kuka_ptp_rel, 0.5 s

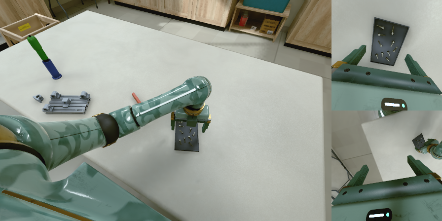R joints 134 45 -91 113 -101 128 -154, 369 -183 467, 1 0 -100, 0 100 0, 110. L joints 40 16 -41 90 83 -134 -63, 471 131 53, -1 0 -100, 43 -90 -1, 110. Torso joints 334. Base. Camera 133 37 603, 53 31 -79, 50 -87 0

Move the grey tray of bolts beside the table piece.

R: PTP_REL {A1 0.16, A2 0.01, A3 -0.01, A4 -0.13, A5 0.01, A6 0.15, A7 -0.19}
L: PTP_REL {A1 -0.79, A2 -0.93, A3 0.67, A4 -1.13, A5 -2.24, A6 1.05, A7 -1.94}
SET_torso({t1 -1.0})
